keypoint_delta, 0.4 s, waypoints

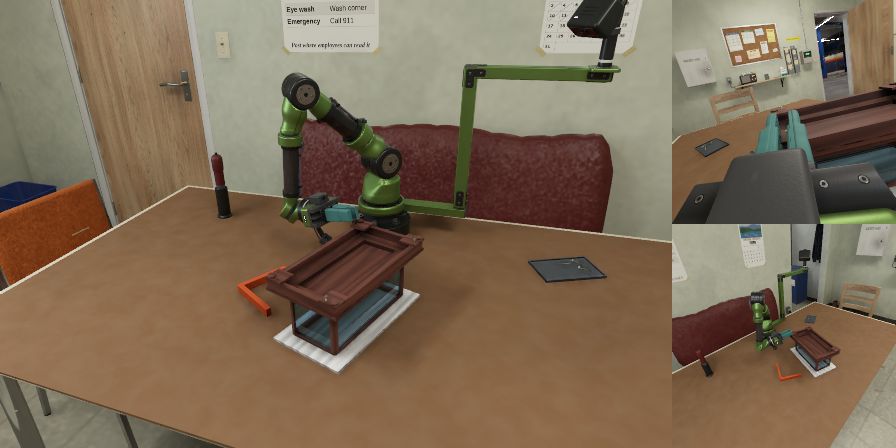R 17 453 994, 69 -24 -68, -70 3 -71, 12. Camera 625, -1 43 90, 100 3 0

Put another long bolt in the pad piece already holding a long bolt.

R490486510499500500499500500
